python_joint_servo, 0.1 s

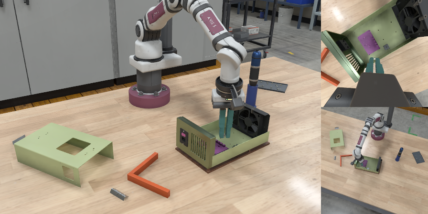R joints 4 53 65 -152 -80 47, 494 -16 97, -10 10 -99, 51 86 3, 6. Camera 1120 -579 583, -78 44 -44, 49 87 0
arm.servo_j([0.076, 0.928, 1.142, -2.653, -1.392, 0.812])
arm.gripper.move(0.006)

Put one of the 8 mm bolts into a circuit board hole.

arm.servo_j([0.102, 0.958, 1.169, -2.683, -1.341, 0.794])
arm.gripper.move(0.000)
